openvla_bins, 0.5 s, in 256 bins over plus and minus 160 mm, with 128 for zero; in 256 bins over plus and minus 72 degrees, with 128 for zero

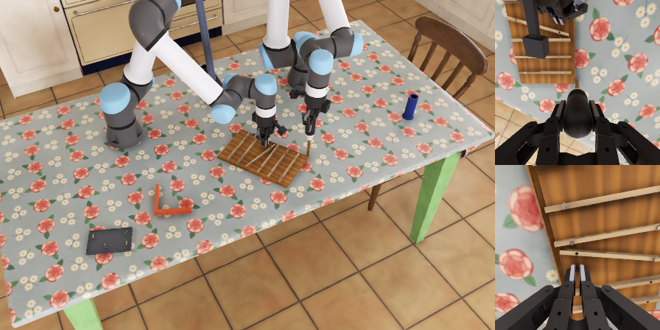R 69 -98 1928, 1 68 73, -65 56 -51, 5. L 233 -155 1793, -2 66 75, 52 -63 57, 35. Camera 2151, -1 -68 -73

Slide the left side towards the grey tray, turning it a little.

128 128 128 128 128 128 0 128 128 128 128 128 128 76
